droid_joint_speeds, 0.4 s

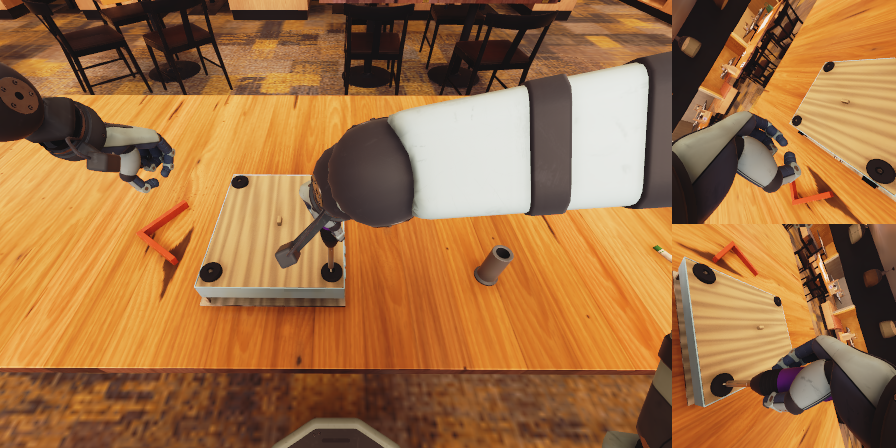R joints 148 10 70 117 58 -8 -13, 423 15 205, 10 -17 -98, 87 50 0, 24, tips 6 11 104, 17 48 106, 4 47 106, -11 40 102. L joints 170 -6 -32 114 -39 -24 -15, 471 269 250, 0 0 -100, -96 26 0, 4, tips 14 -28 90, 15 -52 92, 6 -37 62, -8 -34 55. Torso joints 588. Base. Head 0 50. Camera 130 1 557, 64 0 -77, 0 -100 0

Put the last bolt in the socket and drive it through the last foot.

[-0.01, 0.00, 0.00, 0.02, 0.00, 0.02, 0.01, 0.89, 0.000, 0.000, 0.000, 0.000, 0.000, 0.000, 0.000, 0.000, 0.000, 0.000, 0.000, 0.000, 0.00, 0.00, 0.00, 0.00, 0.00, 0.00, 0.00, 0.95, 0.000, 0.000, 0.000, 0.000, 0.000, 0.000, 0.000, 0.000, 0.000, 0.000, 0.000, 0.000, 0.000, 0.000, 0.000, 0.000, 0.00, 0.00]
